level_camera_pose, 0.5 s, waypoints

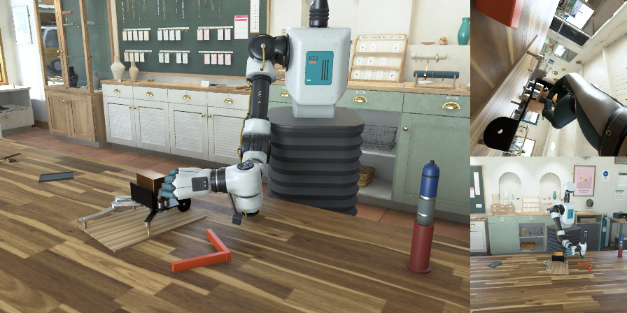R -184 376 1031, -74 21 64, -67 -11 -73, 0, tips 19 40 106, 19 54 108, 7 45 63, -10 43 56, -22 42 51. Base. Camera 474, 0 27 96, 100 0 0
R454594508426521564433489427000t500500500i500500500m500500500r500500500l500500500 B500500500

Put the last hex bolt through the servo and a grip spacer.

R453594507427522565433496426000t500504498i501495497
